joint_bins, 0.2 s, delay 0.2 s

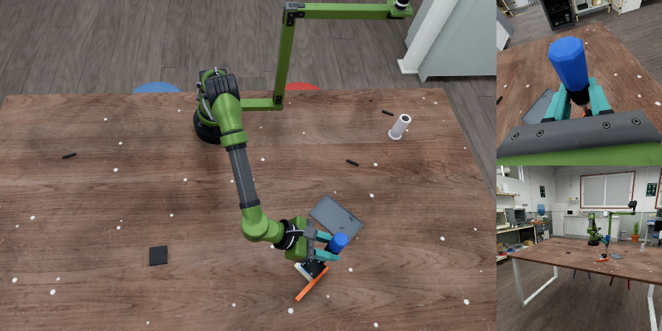R joints -8 43 6 78 -91 -68 -92, 531 291 191, 13 88 -46, 99 -15 0, 33. Camera 773 56 1013, -51 4 -86, 4 100 2

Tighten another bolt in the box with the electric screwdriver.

128 130 128 129 129 129 125 1
